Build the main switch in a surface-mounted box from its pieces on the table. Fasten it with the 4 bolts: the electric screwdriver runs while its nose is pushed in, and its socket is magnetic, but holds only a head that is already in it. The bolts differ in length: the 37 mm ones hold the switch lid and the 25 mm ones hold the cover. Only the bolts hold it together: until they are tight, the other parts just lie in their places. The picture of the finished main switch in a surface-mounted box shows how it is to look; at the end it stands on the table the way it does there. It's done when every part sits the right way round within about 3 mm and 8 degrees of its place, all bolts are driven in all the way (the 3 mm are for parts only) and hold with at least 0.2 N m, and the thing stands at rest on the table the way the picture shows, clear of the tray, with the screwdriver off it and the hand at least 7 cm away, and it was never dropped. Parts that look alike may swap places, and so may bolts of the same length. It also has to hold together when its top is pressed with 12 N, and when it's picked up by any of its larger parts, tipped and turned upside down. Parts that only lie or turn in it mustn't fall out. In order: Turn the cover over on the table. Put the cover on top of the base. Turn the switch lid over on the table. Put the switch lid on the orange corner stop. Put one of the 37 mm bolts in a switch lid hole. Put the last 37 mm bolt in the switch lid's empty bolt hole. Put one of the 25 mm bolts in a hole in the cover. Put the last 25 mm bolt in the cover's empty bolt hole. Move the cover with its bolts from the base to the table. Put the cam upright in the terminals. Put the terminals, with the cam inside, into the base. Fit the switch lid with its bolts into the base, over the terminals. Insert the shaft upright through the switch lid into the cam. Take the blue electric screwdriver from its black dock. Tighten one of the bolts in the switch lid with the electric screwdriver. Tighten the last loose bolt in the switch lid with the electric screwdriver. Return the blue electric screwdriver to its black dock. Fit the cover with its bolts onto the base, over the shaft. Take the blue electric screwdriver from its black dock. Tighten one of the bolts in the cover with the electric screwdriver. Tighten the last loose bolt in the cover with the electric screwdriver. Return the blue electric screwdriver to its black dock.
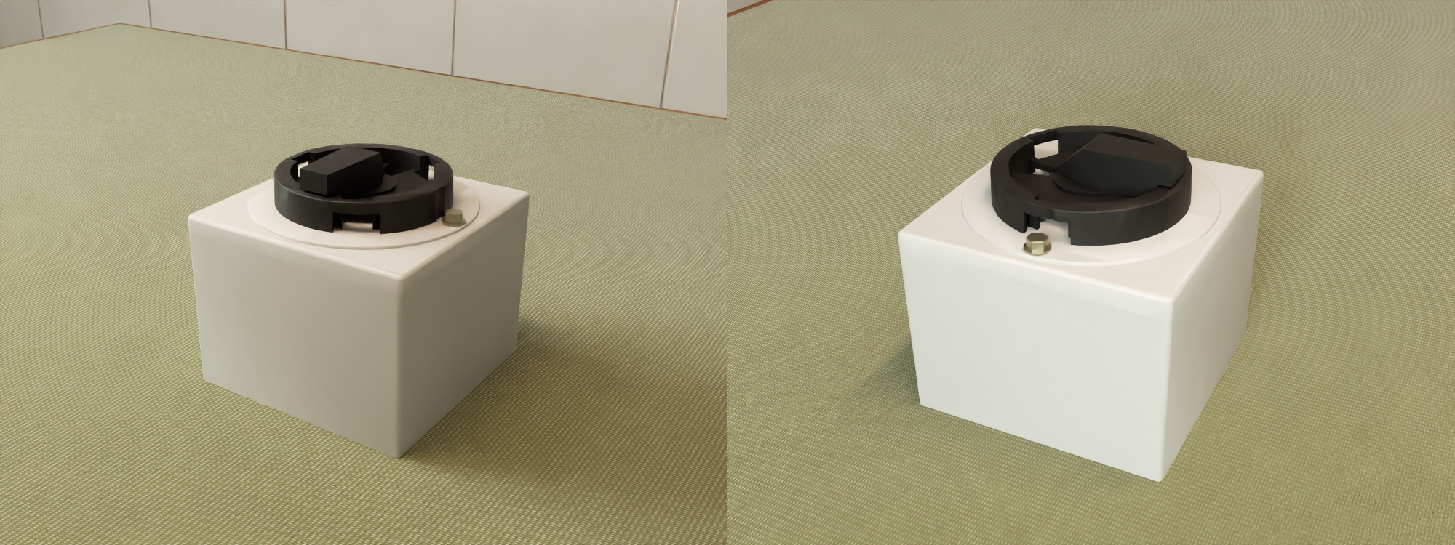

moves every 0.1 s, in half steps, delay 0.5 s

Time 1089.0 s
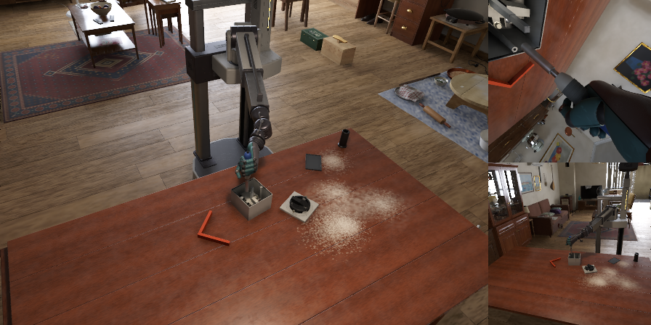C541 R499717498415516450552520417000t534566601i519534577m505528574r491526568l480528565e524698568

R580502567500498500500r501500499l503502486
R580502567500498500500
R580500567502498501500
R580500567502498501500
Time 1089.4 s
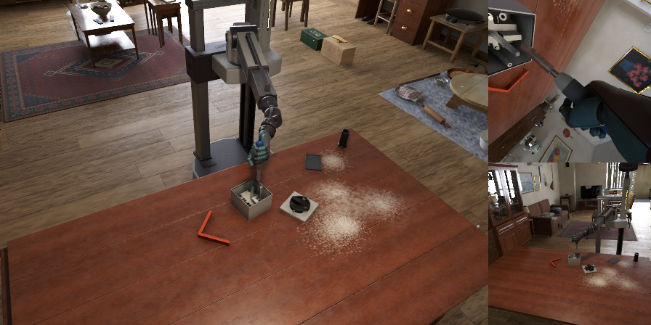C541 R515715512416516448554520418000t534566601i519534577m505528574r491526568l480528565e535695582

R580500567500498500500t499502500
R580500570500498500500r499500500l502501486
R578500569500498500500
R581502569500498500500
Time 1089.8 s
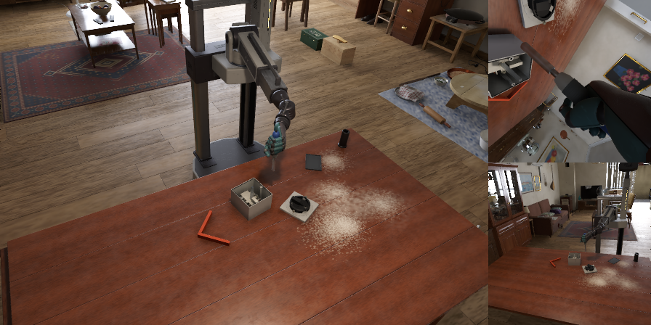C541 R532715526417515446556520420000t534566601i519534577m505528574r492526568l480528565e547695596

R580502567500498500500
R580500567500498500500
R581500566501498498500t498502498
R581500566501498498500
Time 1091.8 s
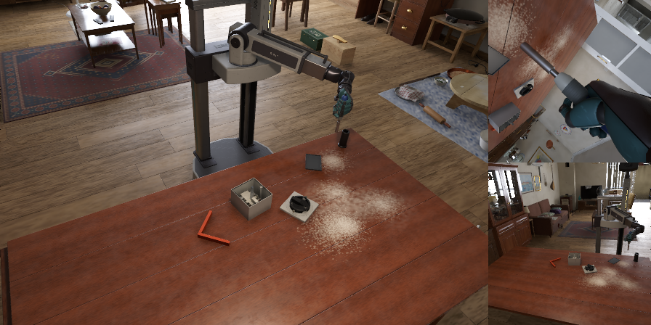C541 R613715598423512438563520425000t534565601i519534577m505528574r492526568l480528565e612696659

R504526501t499502498
R498514496
hold
R498500499
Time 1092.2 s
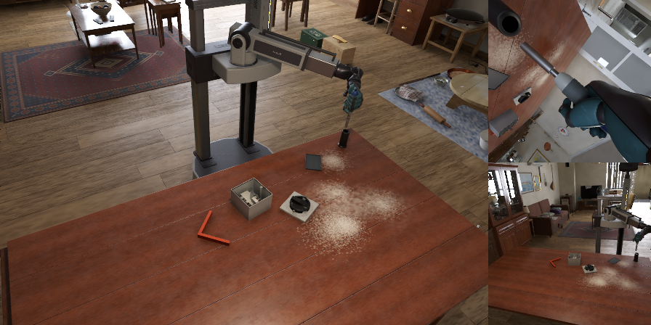C541 R627719610424512436565520426000t535565603i519534577m505528574r492526568l480528565e623699669

hold
Rr500500499
hold
hold
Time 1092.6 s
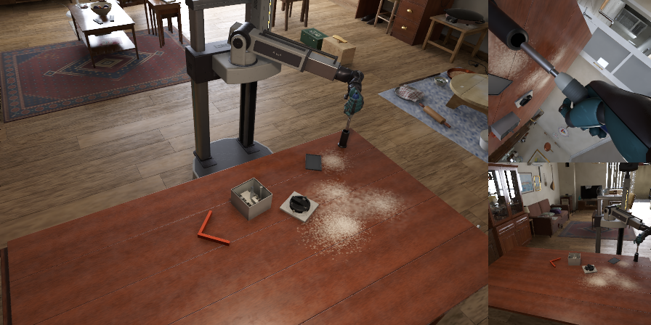C541 R627722610424512437564520426000t535565602i519534577m505528574r492527569l480528565e624702669

Rr500499499l502501486
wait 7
R500502497
R500508497502498501500r499500500
R500518497
R500526497503500500500
R501534498
R500540497
R498544499t499501499r500501500
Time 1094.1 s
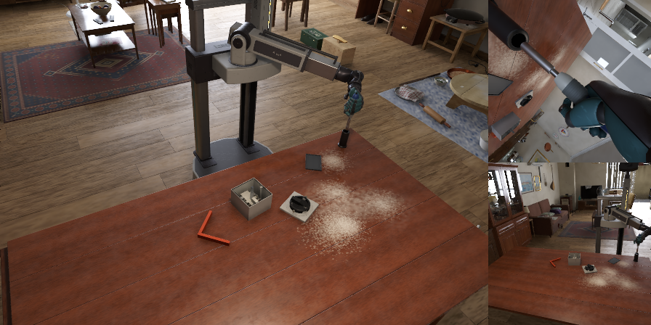C541 R627723610424512436564520426000t535565602i519534577m505528574r492526568l480528565e624703669

R498546499
R498548499
R500548497
R500542497
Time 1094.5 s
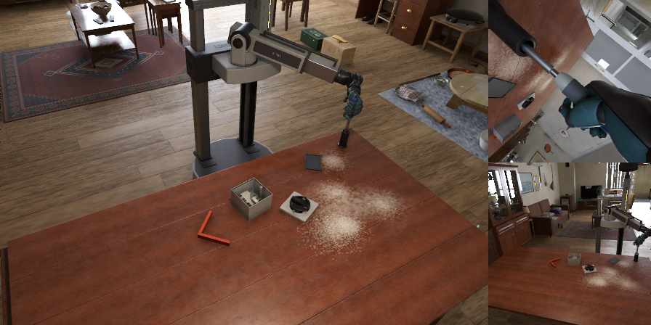C541 R627730610424512436565521427000t535565602i519534577m505528574r491526568l480528565e624709669

R498534499r500499500
R498524499
hold
R500502497t500502500
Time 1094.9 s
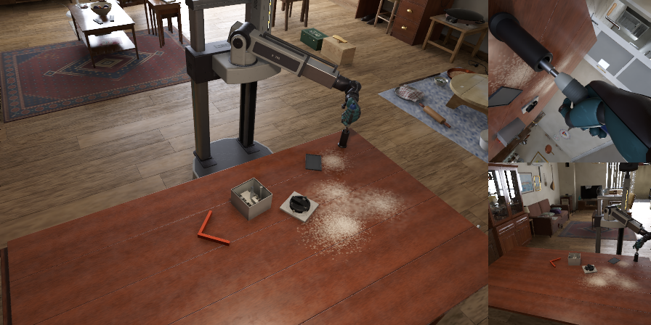C541 R627740610424511436565521427000t535565601i519534577m505528574r491527569l480528565e625717669

hold
hold
hold
hold
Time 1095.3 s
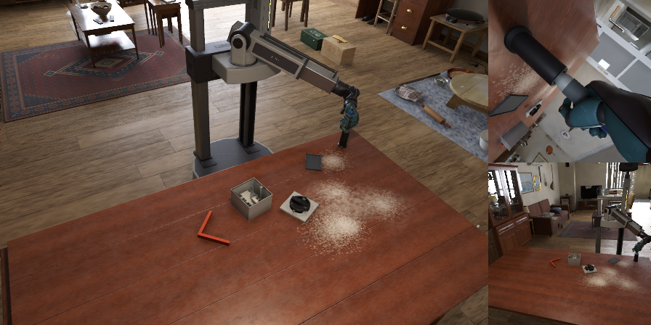C541 R627746610424512436565521427000t535565601i519534577m505528574r491526569l480528565e625722669

R498500499t499502498
R498502499
R500504497
R500504497
R500504497
R498504499
R498504499
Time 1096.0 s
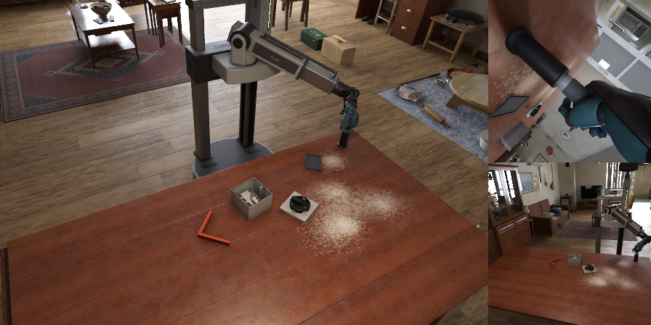C541 R627746610424512436565521427000t535566602i519534577m505528574r491526569l480528565e625722669

R500506497t499501499
R500500497
hold
hold
hold
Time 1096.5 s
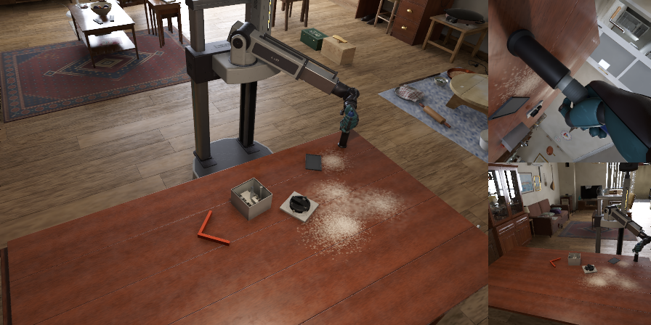C541 R627747610424512436565521427000t535566601i519534577m505528574r491526569l480528565e625723669

hold
Rt499501500
hold
Rt499499501i500499500l501501499
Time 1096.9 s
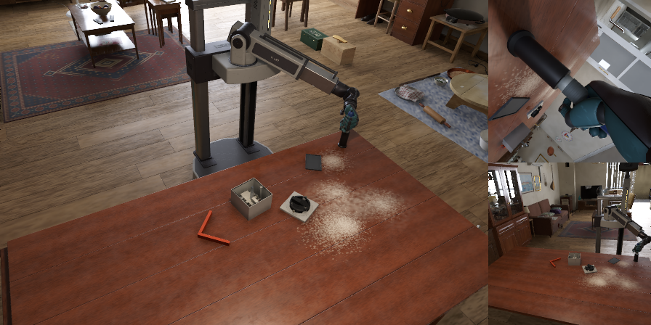C541 R627747610424513436565521427000t535565601i519534577m505528574r491526569l480528565e625723668

Rt499489509i501504518m500503510r500500503
Rt495469519i503524539m500517532r499504521l500502509
Rt490445521i505554543m499551547r497534548l497517529
Rt485446514i503560528m499570538r497561549l492547537
Rt485452503i500547507r497569530l493564525
Rt488472498m500527503r499552506l495556504
Ri498512497m500513499r500522498l499532493
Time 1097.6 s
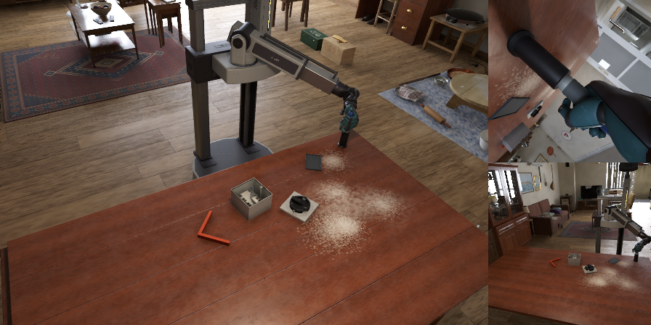C541 R627747610424513436565521427000t535555610i520536593m505532586r491526574l479529569e625723668

Rt497495498r500511497l500514494
hold
hold
hold
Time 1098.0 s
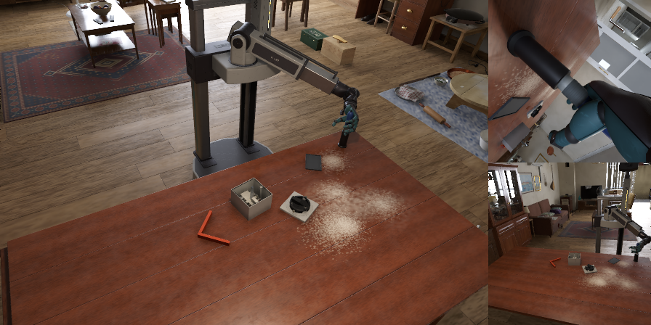C541 R627747610424512436565521427082t520499624i522596621m504597624r488588623l472580606e625723668

hold
hold
hold
hold
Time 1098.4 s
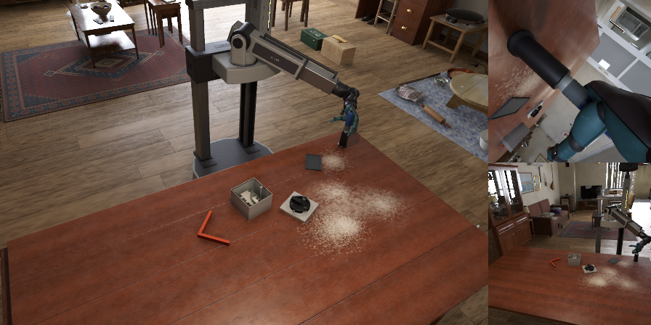C541 R627747610424512436565521427093t515490622i521604619m504605623r488605620l471602598e625723668

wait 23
R505500504
R515500511
R530500524
R543500536
R554498544
R556494545
R549474538
R538446530
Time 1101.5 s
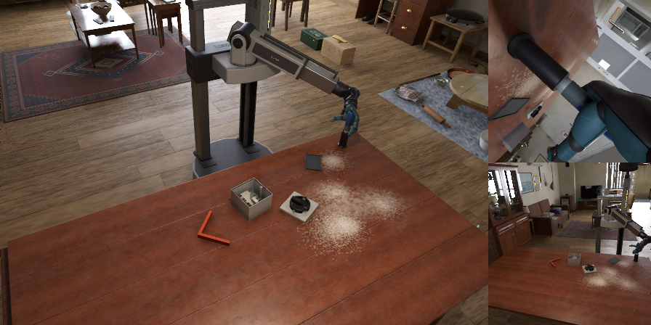C541 R631747613424512436565521427093t515490622i521604619m504605623r488605620l471602598e628723671

R523420516500500500500
R508408506
R500408500
R498414496
